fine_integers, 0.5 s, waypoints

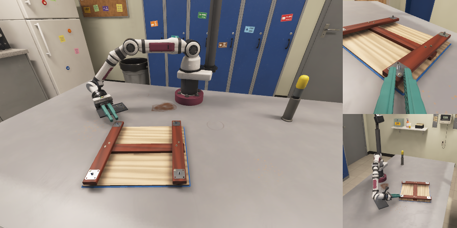R 371 -270 51, 54 77 -34, 82 -58 0, 12. Camera 867 158 434, -81 -26 -52, -29 96 -2
37099,-27016,5074,-19617,-10176,-13800,1227

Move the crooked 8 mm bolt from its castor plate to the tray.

37619,-26372,4782,-19625,-10177,-13797,1227
